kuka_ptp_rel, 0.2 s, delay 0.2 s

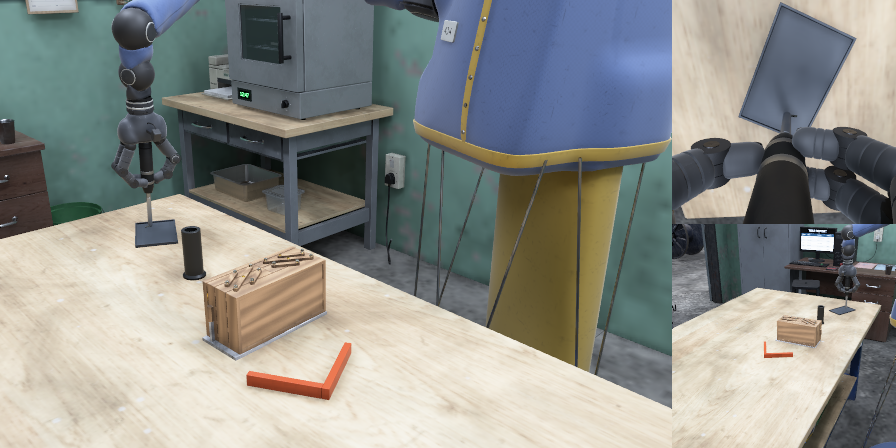R joints 108 50 -127 103 -69 3 129, 738 -425 118, -1 -9 -100, 98 19 -2, 15, tips 0 -24 159, 15 15 159, -15 13 159. Torso joints 714. Base. Camera 939 1100 593, -39 -85 -37, -91 41 0

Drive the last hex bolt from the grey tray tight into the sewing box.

PTP_REL {A1 0.25, A2 -0.12, A3 -0.23, A4 1.47, A5 0.59, A6 -1.30, A7 -7.05}
GRIP(0.3)
